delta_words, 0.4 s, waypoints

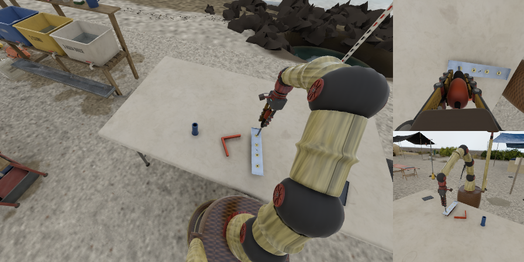R 394 698 503, -4 99 -15, 3 -15 -99, 31. Base. Camera 869, 0 85 53, 100 0 0

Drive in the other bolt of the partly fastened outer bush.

R right 8 down 8 away 35 tipnear 15 tipleft 3 close 16 B500500500
